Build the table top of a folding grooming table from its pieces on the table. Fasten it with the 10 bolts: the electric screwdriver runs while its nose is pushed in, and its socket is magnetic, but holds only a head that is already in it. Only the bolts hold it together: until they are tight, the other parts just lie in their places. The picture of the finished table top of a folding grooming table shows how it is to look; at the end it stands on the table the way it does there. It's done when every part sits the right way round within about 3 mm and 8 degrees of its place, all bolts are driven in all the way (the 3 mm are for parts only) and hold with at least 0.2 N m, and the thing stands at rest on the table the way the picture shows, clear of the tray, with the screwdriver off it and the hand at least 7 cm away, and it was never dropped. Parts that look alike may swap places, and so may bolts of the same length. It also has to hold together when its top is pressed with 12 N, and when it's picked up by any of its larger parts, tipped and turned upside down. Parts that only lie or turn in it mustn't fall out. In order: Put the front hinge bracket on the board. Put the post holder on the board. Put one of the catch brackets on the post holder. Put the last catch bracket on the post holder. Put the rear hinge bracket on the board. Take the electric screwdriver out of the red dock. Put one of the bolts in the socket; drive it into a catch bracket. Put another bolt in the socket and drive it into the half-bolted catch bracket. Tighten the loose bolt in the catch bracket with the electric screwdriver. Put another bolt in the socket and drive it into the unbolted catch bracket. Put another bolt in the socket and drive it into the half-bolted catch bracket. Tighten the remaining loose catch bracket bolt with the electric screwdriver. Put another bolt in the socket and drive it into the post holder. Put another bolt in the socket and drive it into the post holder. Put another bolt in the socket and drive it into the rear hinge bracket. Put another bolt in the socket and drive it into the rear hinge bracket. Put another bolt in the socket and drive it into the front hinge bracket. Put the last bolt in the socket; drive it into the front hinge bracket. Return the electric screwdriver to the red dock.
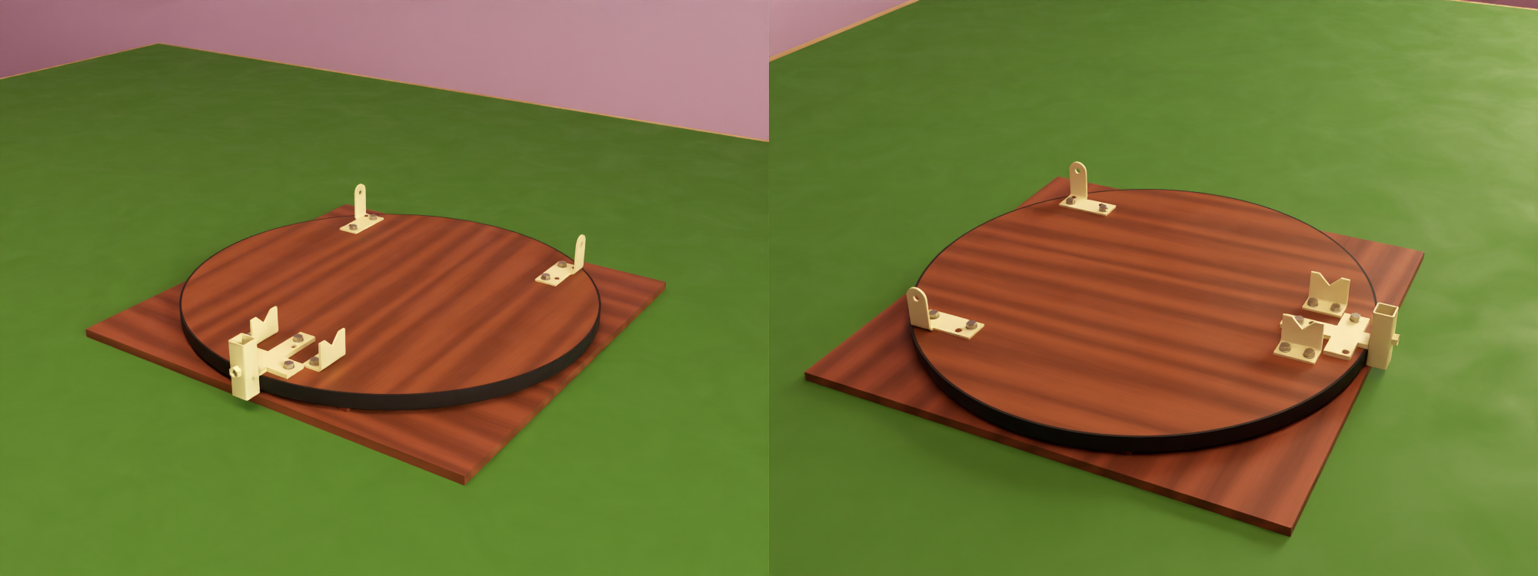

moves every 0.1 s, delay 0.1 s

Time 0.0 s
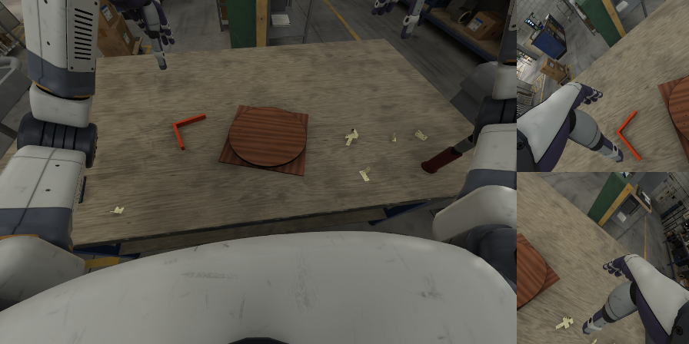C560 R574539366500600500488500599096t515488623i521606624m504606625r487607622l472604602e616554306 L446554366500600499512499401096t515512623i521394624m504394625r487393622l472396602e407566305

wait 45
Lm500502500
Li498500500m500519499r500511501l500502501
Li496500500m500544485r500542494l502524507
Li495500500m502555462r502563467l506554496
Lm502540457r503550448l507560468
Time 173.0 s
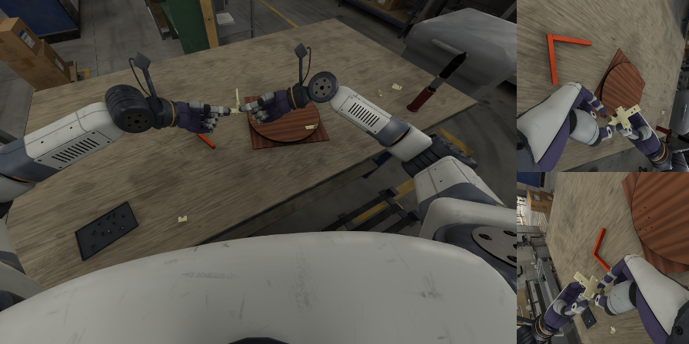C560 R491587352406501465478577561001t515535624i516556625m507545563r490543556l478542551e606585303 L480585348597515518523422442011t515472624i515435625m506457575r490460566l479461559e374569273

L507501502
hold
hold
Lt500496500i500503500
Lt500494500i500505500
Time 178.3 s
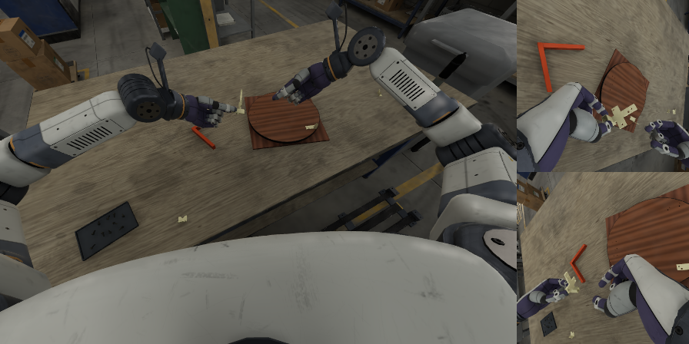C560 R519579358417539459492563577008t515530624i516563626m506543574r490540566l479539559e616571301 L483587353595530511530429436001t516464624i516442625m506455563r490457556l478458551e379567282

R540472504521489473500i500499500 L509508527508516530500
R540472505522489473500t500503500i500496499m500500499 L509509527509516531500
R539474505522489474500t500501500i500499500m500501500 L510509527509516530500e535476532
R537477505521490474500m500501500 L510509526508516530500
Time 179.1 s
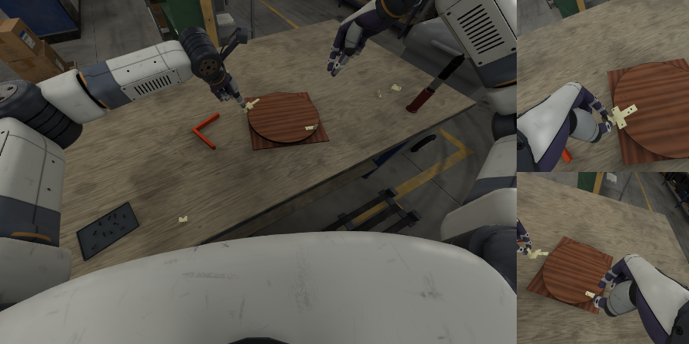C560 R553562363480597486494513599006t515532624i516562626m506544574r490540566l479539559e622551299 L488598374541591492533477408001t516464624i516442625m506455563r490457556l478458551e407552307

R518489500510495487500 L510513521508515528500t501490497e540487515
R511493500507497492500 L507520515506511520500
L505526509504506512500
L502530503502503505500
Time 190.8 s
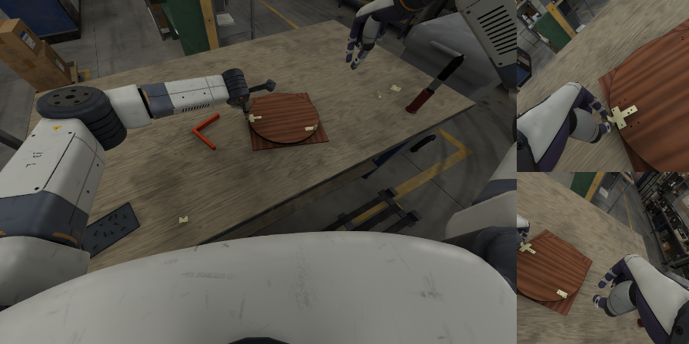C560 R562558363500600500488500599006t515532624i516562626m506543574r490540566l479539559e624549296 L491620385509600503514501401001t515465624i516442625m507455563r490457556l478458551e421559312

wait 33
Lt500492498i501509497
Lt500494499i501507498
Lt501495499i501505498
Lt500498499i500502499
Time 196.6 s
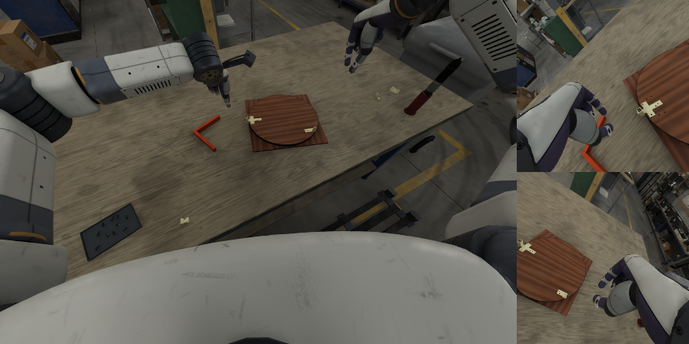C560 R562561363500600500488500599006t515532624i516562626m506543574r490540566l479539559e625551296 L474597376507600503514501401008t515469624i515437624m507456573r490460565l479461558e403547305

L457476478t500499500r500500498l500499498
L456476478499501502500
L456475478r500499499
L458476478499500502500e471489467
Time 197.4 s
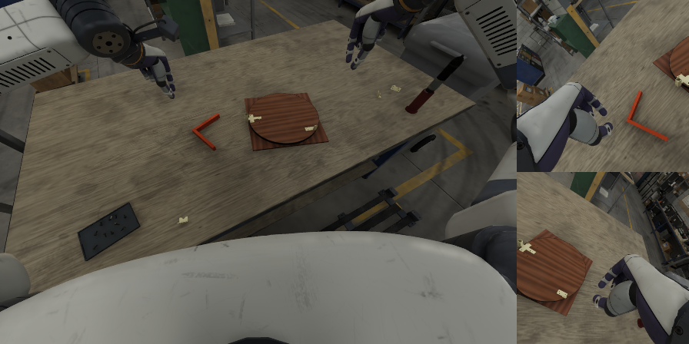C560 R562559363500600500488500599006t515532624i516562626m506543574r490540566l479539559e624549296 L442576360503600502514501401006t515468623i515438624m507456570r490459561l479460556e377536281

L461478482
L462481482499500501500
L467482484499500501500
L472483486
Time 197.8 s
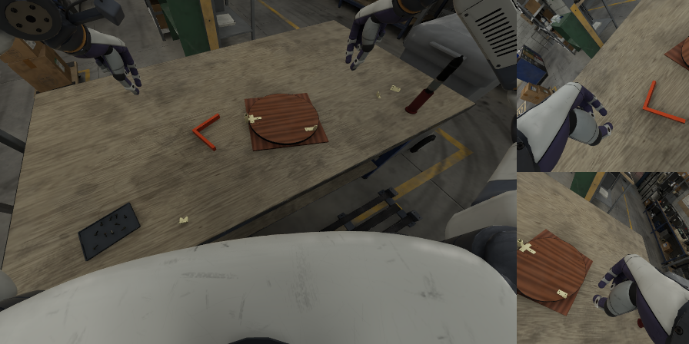C560 R562559363500600500488500599006t515532624i516562626m506543574r490540566l479539559e624550296 L423566351501600500513500401006t515468623i516438624m506456569r490459561l479460556e369536267

L477486489499500501500
L482490492499500501500
L490494496
hold
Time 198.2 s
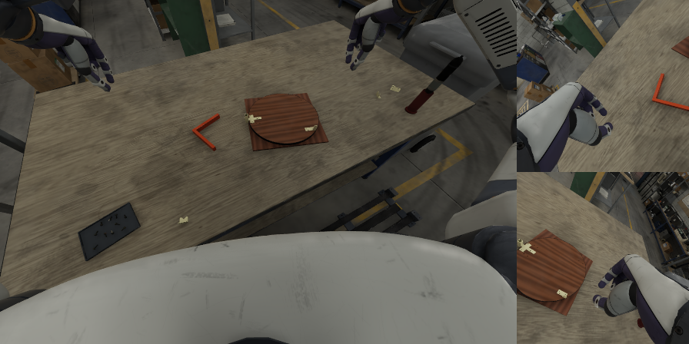C560 R562559363500600500488500599006t515532624i516562626m506543574r490540566l479539559e624550296 L413560346500600500513500401006t515468623i516438624m506456569r490459561l479460556e365536260

hold
hold
hold
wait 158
B500498504
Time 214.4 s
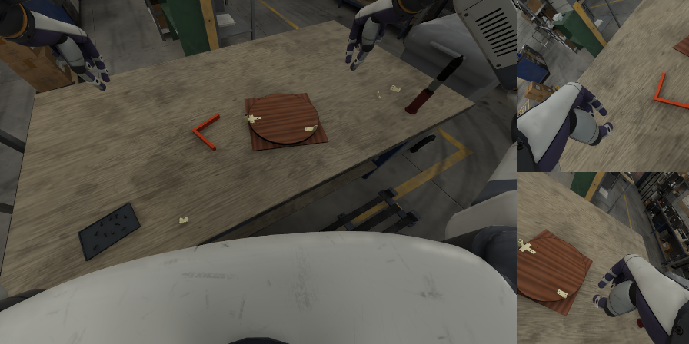C560 R562559363500600500488500599006t515532624i516562626m506543574r490540566l479539559e624550296 L413560346500600499513499401006t515468623i516438624m506456569r490459561l479460556e365536259

B502495512
B504491522
B504486532
B505482540
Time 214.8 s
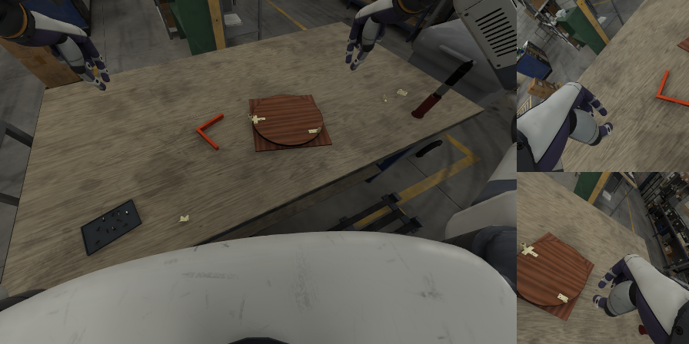C560 R562559363500600500488500599006t515532624i516562626m506543574r490540566l479539559e625550294 L413560346500600499513499401006t515468623i516438624m506456569r490459561l479460556e365536261

B507478548
L500500500 B507473556
B507469564
B506466568
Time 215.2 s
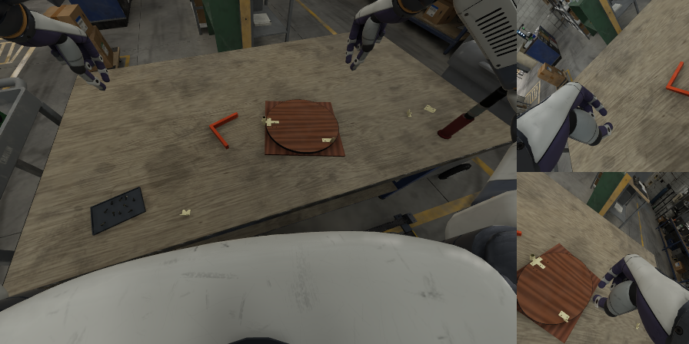C560 R562559363500600500488500599006t515532624i516562626m506543574r490540566l479539559e625550293 L412560346500600499513499401006t515468623i516438624m506456569r490459561l479460556e365536262

B504463573
B503460578
B501459581
B498457583
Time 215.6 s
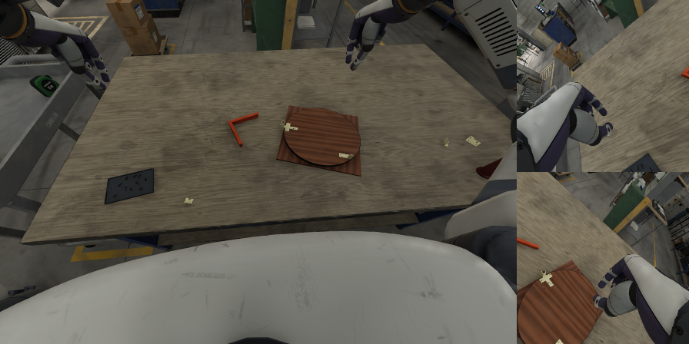C560 R562559363500600500488500599006t515532624i516562626m506543574r490540566l479539559e624550292 L412560346500600500513500401006t515468623i516438624m506456569r490459561l479460556e364536263

B495457583
B493458582
B491460579
B489463576
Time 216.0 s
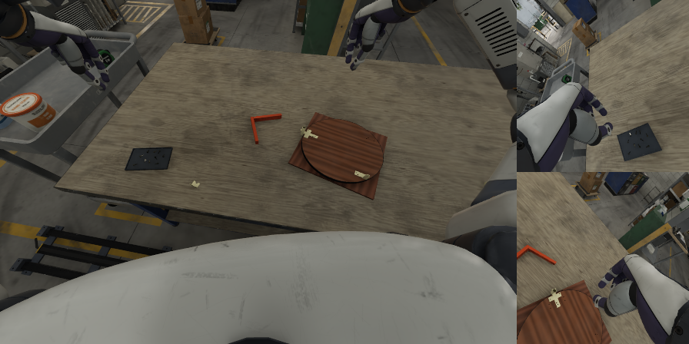C560 R562559363500600500488500599006t515532624i516562626m506543574r490540566l479539559e624550293 L412560346500600500513500401006t515468623i516438624m506456569r490459561l479460556e364536264

B487467572
B486470568
B487473561
B488477554
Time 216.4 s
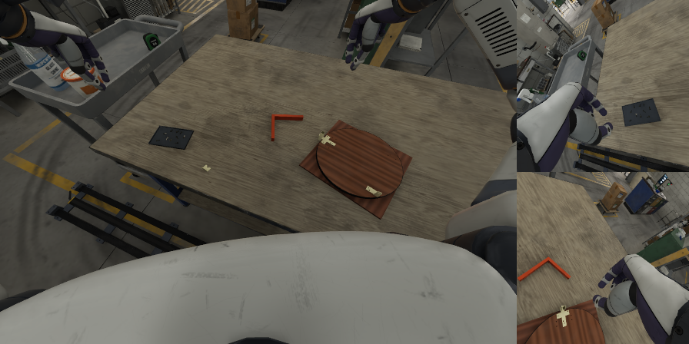C560 R562559363500600500488500599006t515532624i516562626m506543574r490540566l479539559e624550294 L412560346500600500513500401006t515468623i516438624m506456569r490459561l479460556e365536263

B488481546
B489485539
B492489530
B495493521
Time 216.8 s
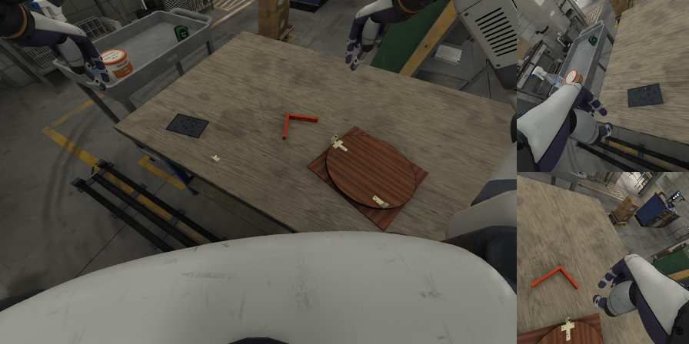C560 R562559363500600500488500599006t515532624i516562626m506543574r490540566l479539559e624550295 L412560346500600500513500401006t515468623i516438624m506456569r490459561l479460556e365536261

B497496511
hold
hold
hold
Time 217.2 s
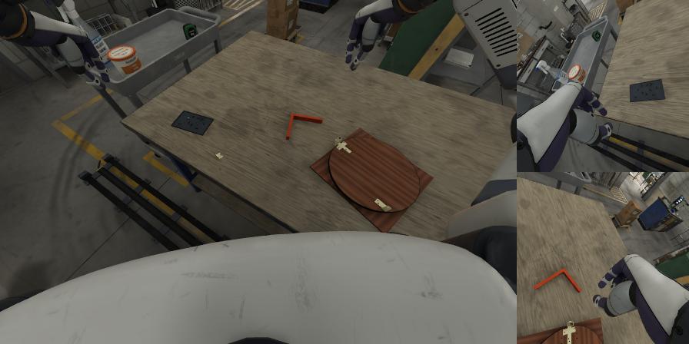C560 R562559363500600500488500599006t515532624i516562626m506543574r490540566l479539559e624550296 L412560346500600499513499401006t515468623i516438624m506456569r490459561l479460556e365536259

hold
hold
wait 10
L502502500500501500500t500495499i500504499
L510510499500506500500t502484495i503515495
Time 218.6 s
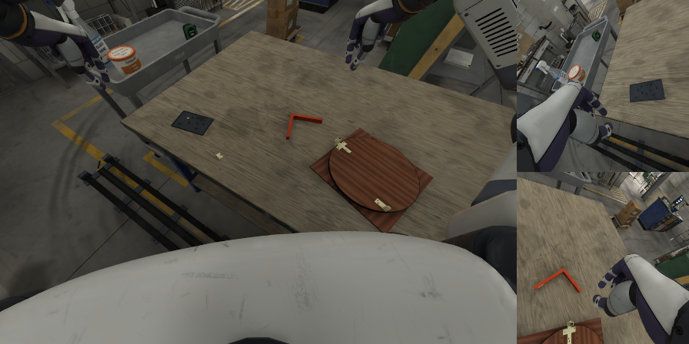C560 R562559363500600500488500599006t515532624i516562626m506543574r490540566l479539559e624550296 L412560346500600499513499401006t515468623i516438624m506456569r490459561l479460556e365536259

L519519498500511500500t503472488i505526488m500500498r500500498l500500498
L528528498500516500500t503473487i505525487m500500497r500500497
L534533498500519500500t502481491i503518491l500499498
L536534499500521500500t502484493i503515493m500500497r500499497l500499498
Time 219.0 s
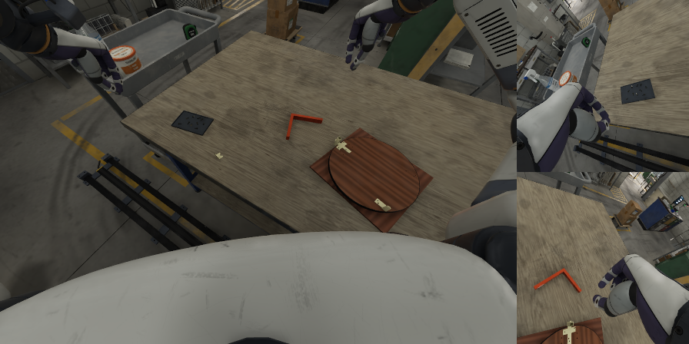C560 R562559363500600500488500599006t515532624i516562626m506543574r490540566l479539559e624550296 L419567345500600499499499400000t516457620i517448621m506456567r490459560l478460554e365539260

L537535500500522500500t500511504i498491504m500500505r500501504l500501504
L537534500500521499500r500501505l500501504
L536534498500521499500m500500505e505509514
Re500500500 L536535497500521499500m500500502r500500502l500500502
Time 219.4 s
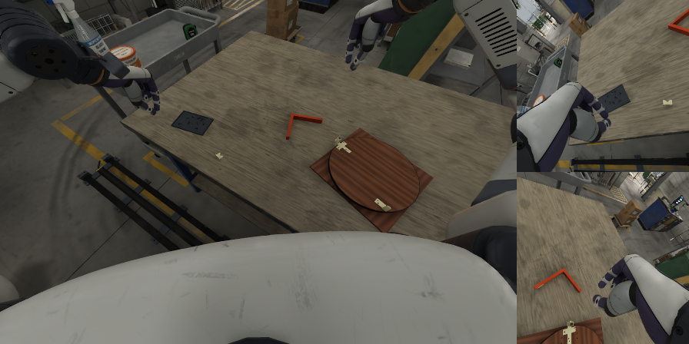C560 R562559363500600500488500599006t515532624i516562626m506543574r490540566l479539559e624550296 L434581345499600499469499405000t515463623i516442625m506456570r490460562l478460556e367543265

L536535497500522500500m500500502r500500502e508510518
L538537498500522500500m500500502r500500503l501501502
L537534500501520499500m500500502
L533536499500518499500
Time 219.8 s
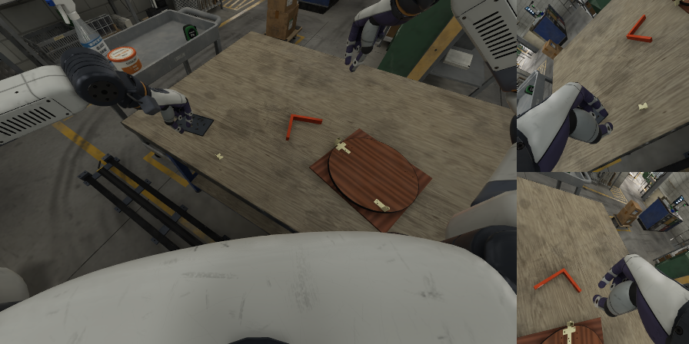C560 R562560363500600500488500599006t515532624i516562626m506543574r490540566l479539559e625550296 L449596344499600499442499419005t515467624i515439626m506456573r490460565l478461559e370549273

L526532499500515499500m500500501
L516531499500509500500
L507530499500504500500e504510505
L501525499
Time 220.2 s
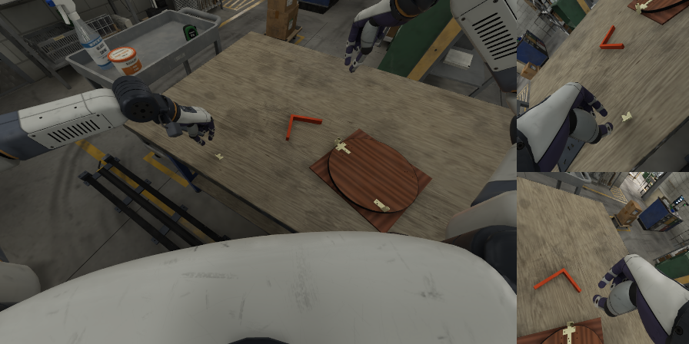C560 R562560363500600500488500599006t515532624i516562626m506543574r490540566l479539559e624550296 L461610343499600499426499433005t515467625i515439626m506457574r490460566l479461559e375555280

L499519500
L500511500
L500504500
hold
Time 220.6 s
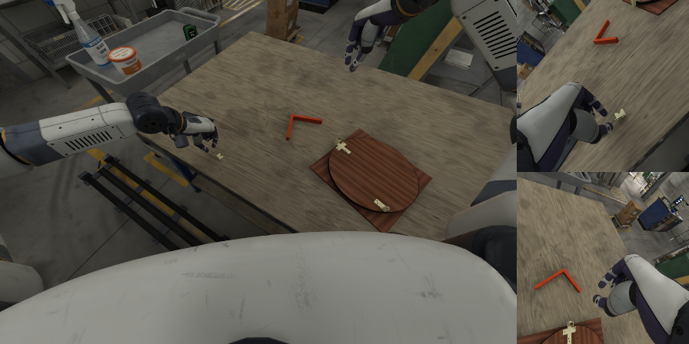C560 R562560363500600500488500599006t515532624i516562626m506543574r490540566l479539559e624550296 L461618343500600499425499434005t515467625i515439626m506457574r490460566l479461559e376558280

hold
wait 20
L502502499
L506508497500501500500
L509515495
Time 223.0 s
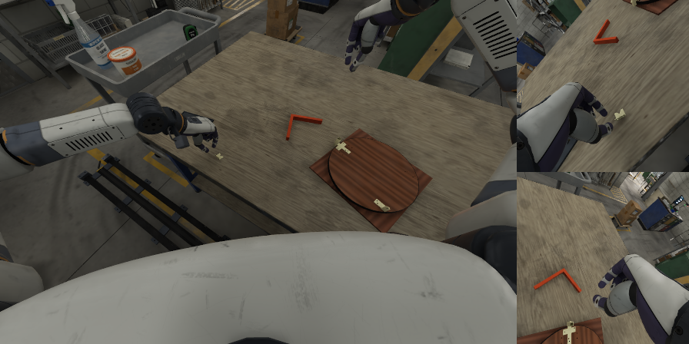C560 R562560363500600500488500599006t515532624i516562626m506543574r490540566l479539559e624550296 L461618343500600499425499434005t515467625i515439626m506457574r490460566l479461559e376558280

L510518494
L508518495
L504517497
L501513499501501500500
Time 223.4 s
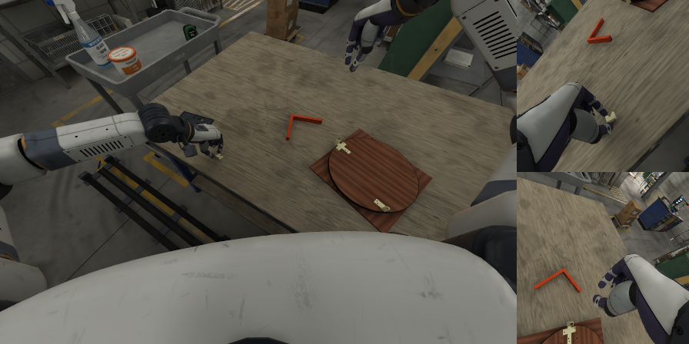C560 R562560363500600500488500599006t515532624i516562626m506543574r490540566l479539559e624550296 L465625341500600499425499434005t515467625i515439626m506457574r490460566l479461559e378562282

L500507500
L500502500500500500500
hold
hold
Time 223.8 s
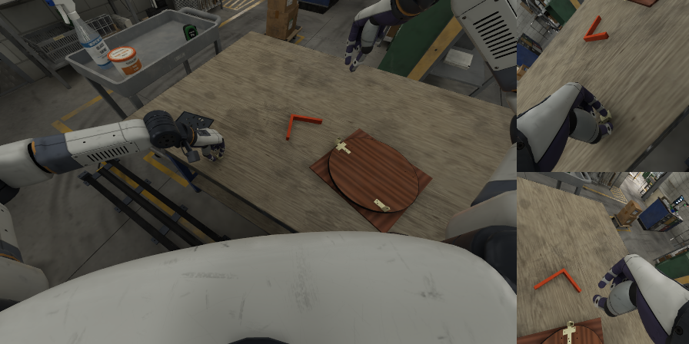C560 R562560363500600500488500599006t515532624i516562626m506543574r490540566l479539559e624550296 L465629341500600500424499435005t515467625i515439626m506457574r490460566l479461559e378564282

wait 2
Lt500495500i501505500
hold
Lt500495500i501506500
Lt500495500i501505500
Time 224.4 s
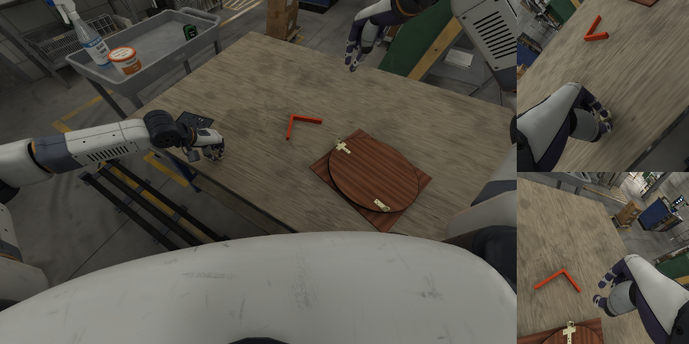C560 R562560363500600500488500599006t515532624i516562626m506543574r490540566l479539559e624550296 L465628341499600499424499435000t515464625i516442626m506457574r490460566l479461559e378564282

Lt499495500i500505500
Lt499495500i500504500
Lt500496498i500505498r500500499
Lt501493496i501509496m500500497r500500497l500500498
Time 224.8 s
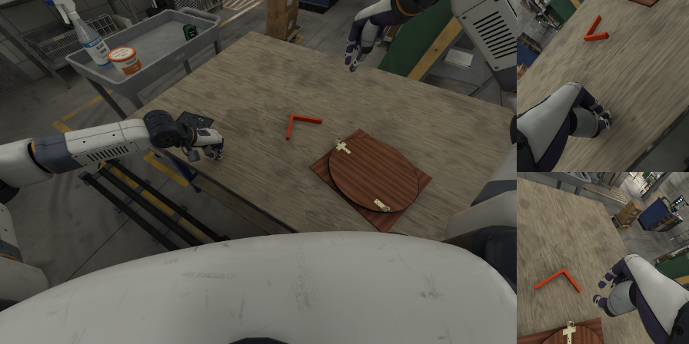C560 R562560363500600500488500599006t515532624i516562626m506543574r490540566l479539559e624550296 L465628341499600499424499435000t515460625i516446626m506457574r490460566l479461559e378564282

Lt501493497
Lt501491497i501509497m500500497r500500497l501500497
Li501508498m500500497r500500497
Lm500500497r500500497l501499497
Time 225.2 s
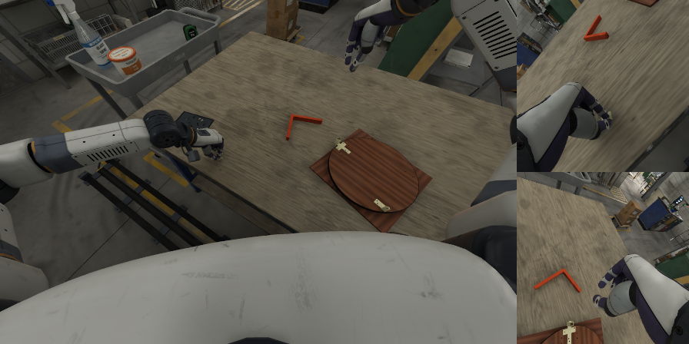C560 R562560363500600500488500599006t515532624i516562626m506543574r490540566l479539559e624550296 L465628341499600499424499435000t515460624i517448625m506456571r490460563l479461557e378564282

Lm500500497r500500497
Lt502492498m500500497r500500497l500500498
Lm500500497l500500498
Lm500500497r499499498
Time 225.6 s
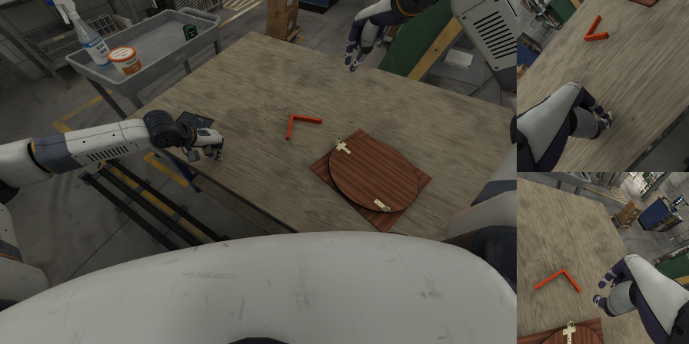C560 R562560363500600500488500599006t515532624i516562626m506543574r490540566l479539559e624550296 L465628341499600499424499435000t515460624i516448626m506456567r491460560l480460554e378564282

Lm500499498l500499499
Lm500499498
Lr500499499l500499499
Ll500499499
Lr500499499
Lr500499499
hold
R497501501500498502500 L500495501
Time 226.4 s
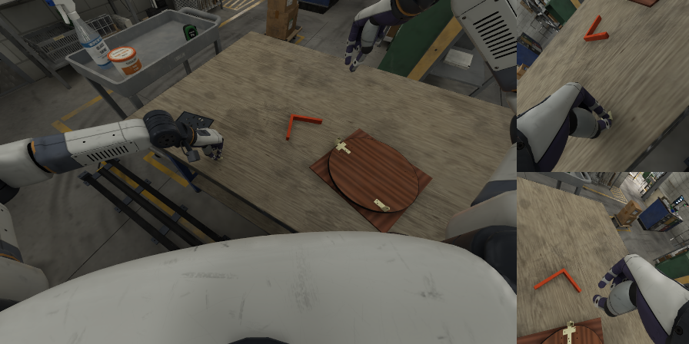C560 R562560363500600500488500599006t515532624i516562626m506543574r490540566l479539559e624550296 L465628341499600499424499435000t515460625i517448626m506455563r490458557l478459551e378564282

R489505502500492508500 L500482502
R480509504500486514500t500501500i500499500 L501468503500500498500t501491497
R472512505500480519500 L505456506498501493500e497481501
R467514507500477523500 L511452510495503486500
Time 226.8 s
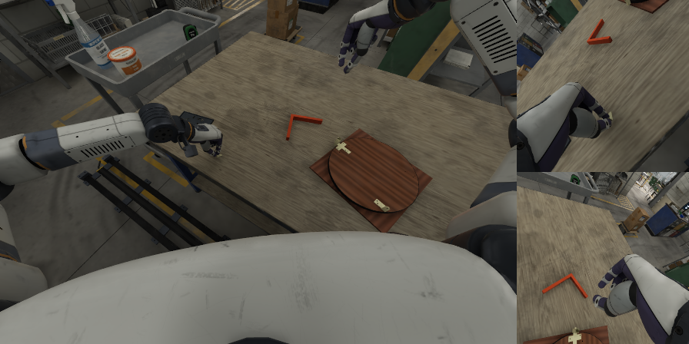C560 R557562364490599499478498598006t515532624i516561626m506543574r490540566l479539559e625552295 L465622341500600499424500435000t515460624i516448626m506455563r490458556l478459551e377561282

R465515509500476525500 L517453515492504478500
R464515510500476525500 L521457519490505472500t502492497
R463516509501475525500 L522460520489505470500
R464516509501476525500 L520464518490504472500
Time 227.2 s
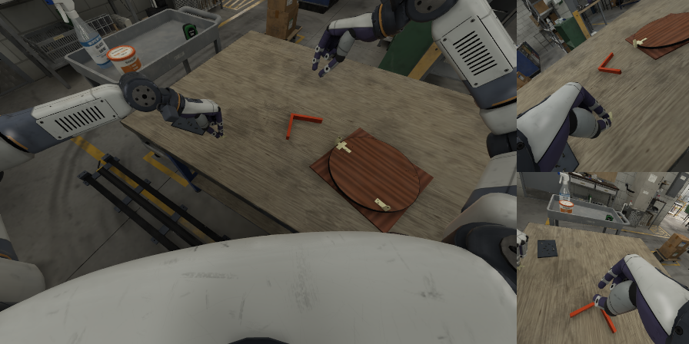C560 R542566367460591491450486585004t515533624i516561626m506543574r490540566l479539559e623561296 L472601346528595489423515438000t515459624i516448626m506455563r490458556l478459551e378558283

R464517509500476525500 L518468516492504475500
R462517509500475525500 L515474514493503479500
R462517509500476525500 L512481512494503484500
R462517509500476524500 L508486509496502489500
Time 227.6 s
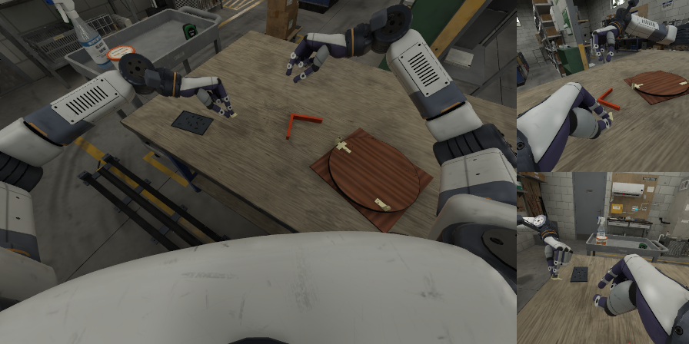C560 R526572370437573473432465564004t515533624i516561626m506543574r490540566l479539559e612576303 L481587352557578476428534439000t515459624i516448626m506455563r490458556l478459551e384567288

R462516509500476524500 L505493504498501494500
R461516507501476523500
R460516504501479521500 L500500499
R462516499500483516500
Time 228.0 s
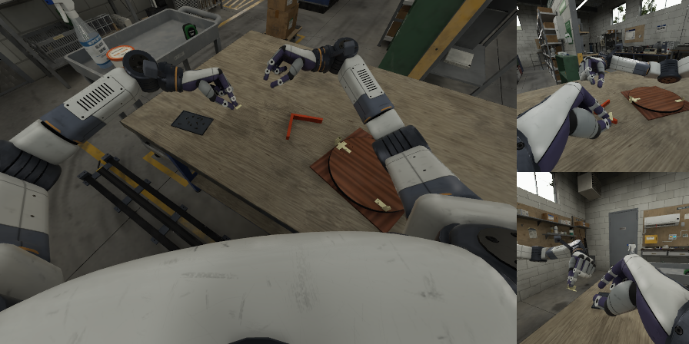C560 R510578373429550450430440540004t515533624i516561626m506543574r490540566l479539559e586586314 L484583354564571471430539439000t515459624i516448626m506455563r490458556l478459551e387570290

R468515491500490509500e466502507
R476513486
R483511486
R488507490500500500500
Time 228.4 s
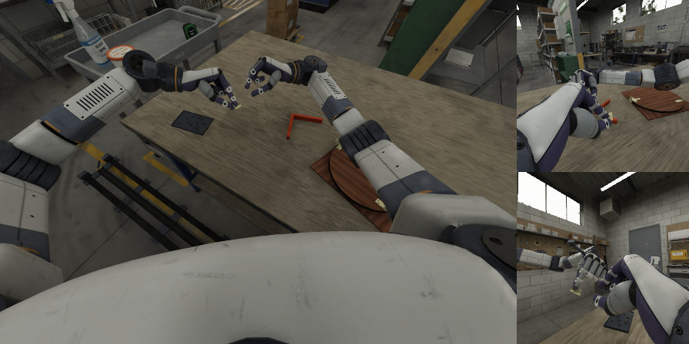C560 R497583370431539439435429528004t515533624i516561626m506543574r490540566l479539559e570588318 L484583354565571471431539439000t515459624i516448626m506455563r490458556l478459551e387570290

R493504495
hold
hold
hold
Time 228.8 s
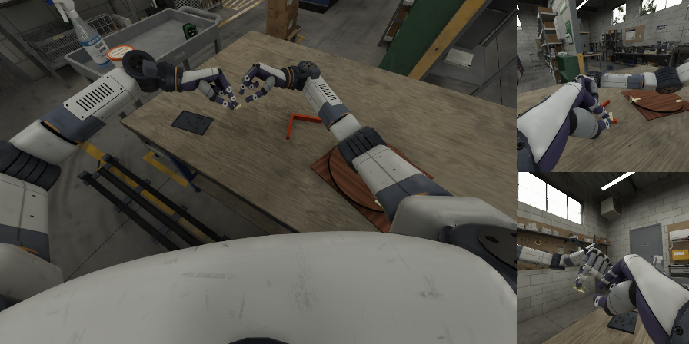C560 R493585367431539439435429528004t515533624i516561626m506543574r490540566l479539559e570591317 L484583354564571471431539439000t515459624i516448626m506455563r490458556l478459551e387570290

hold
hold
hold
B502503494
B507509484
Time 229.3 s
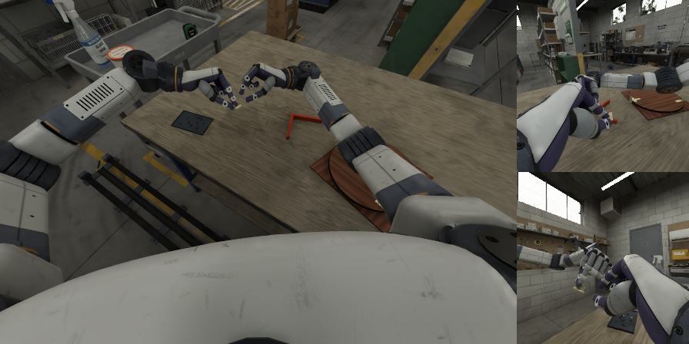C560 R493585367431539439435429528004t515533624i516561626m506543574r490540566l479539559e570591317 L484583354564571471431539439000t515459624i516448626m506455563r490458556l478459551e387570290

B514517472
B520524459
B524531448
B527538439
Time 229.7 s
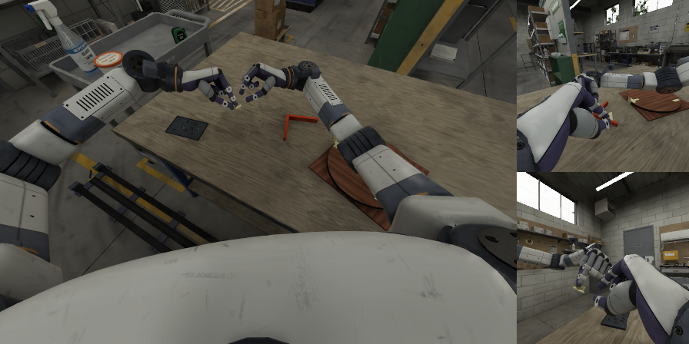C560 R493585368431539439435429528004t515533624i516561626m506543574r490540566l479539559e570591317 L484583354564571472431539439000t515459624i516448626m506455563r490458556l478459551e387570290

B528543433
B528548428
B527552424
B525555422
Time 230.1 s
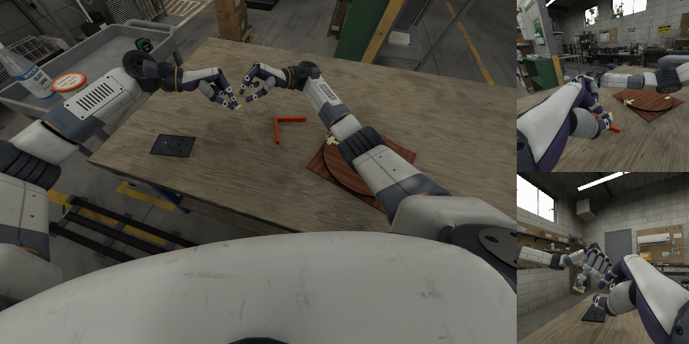C560 R493585368431539439435429528004t515533624i516561626m506543574r490540566l479539559e570591317 L484583354564571471430539439000t515459624i516448626m506455563r490458556l478459551e387570290

B522556423
B517553428
B512550433
B509545439
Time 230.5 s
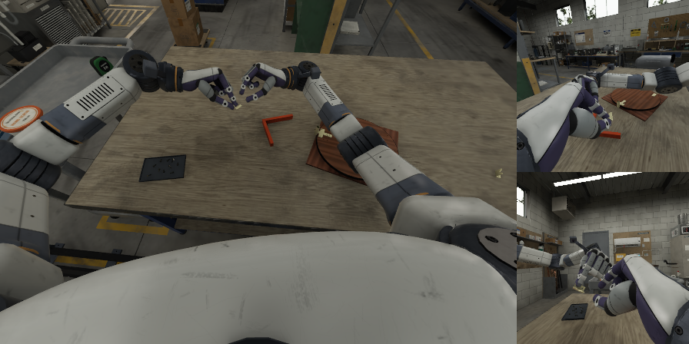C560 R493585367431539439435430528004t515533624i516561626m506543574r490540566l479539559e570591315 L484583354564571471430539439000t515459624i516448626m506455563r490458556l478459551e386570293

B506539448
L500500501500499500500 B503531458
L501500500 B501522469
B500513481
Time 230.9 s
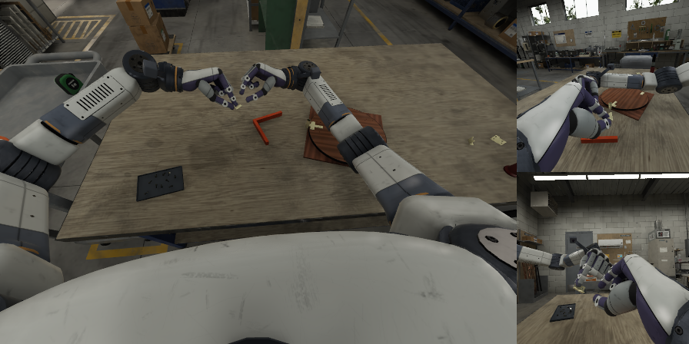C560 R493585367431539439435430528004t515533624i516561626m506543574r490540566l479539559e570591317 L484583354565571471431539439000t515459624i516448626m506455563r490458556l478459551e387570290

hold
hold
hold
hold
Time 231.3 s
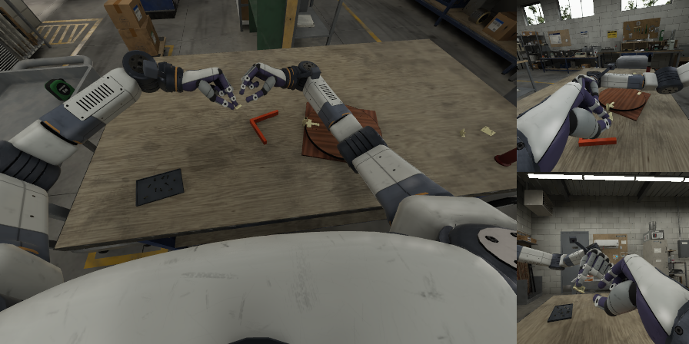C560 R493585368431539439435429528004t515533624i516561626m506543574r490540566l479539559e570591317 L484583354565571472431539439000t515459624i516448626m506455563r490458556l478459551e387570290

hold
hold
hold
hold
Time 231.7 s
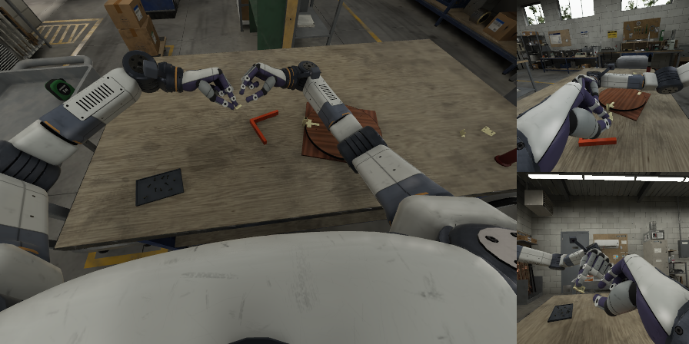C560 R493585367431539439435429528004t515533624i516561626m506543574r490540566l479539559e570591317 L484583354565571472431539439000t515459624i516448626m506455563r490458556l478459551e387570290

hold
hold
Lt502492498
hold
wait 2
